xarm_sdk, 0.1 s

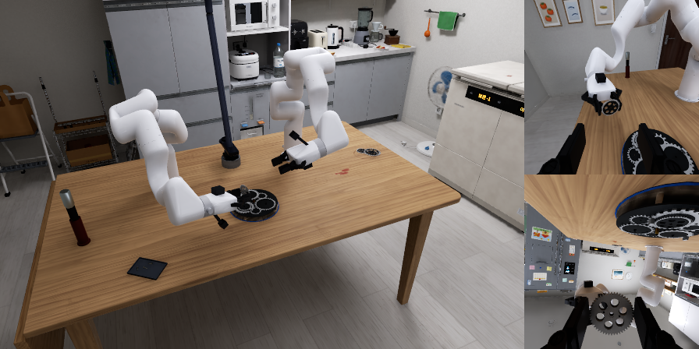R 532 -117 168, -30 94 -17, -93 -33 -14, 57. L 521 50 253, -2 -97 -23, -100 4 -8, 66. Camera 1560 -420 902, -80 30 -52, 37 93 -3
right.set_servo_cartesian([531.9, -117.0, 167.5, -140.7, 77.0, -32.0])
right.set_gripper_position(544)
left.set_servo_cartesian([520.7, 49.7, 253.4, -160.1, -75.8, -111.7])
left.set_gripper_position(630)

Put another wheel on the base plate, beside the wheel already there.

right.set_servo_cartesian([527.7, -101.1, 175.8, -237.1, 82.3, -129.7])
right.set_gripper_position(490)
left.set_servo_cartesian([520.7, 49.6, 253.6, -160.1, -75.8, -111.8])
